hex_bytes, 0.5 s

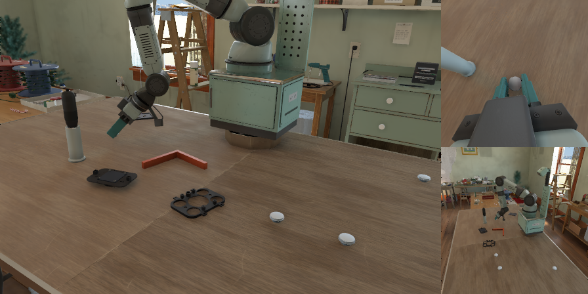R -340 369 1049, -68 74 1, 2 0 100, 30. Camera 414, 1 37 93, 100 -3 0

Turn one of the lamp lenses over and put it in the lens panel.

6334E654785E3E7750BCA
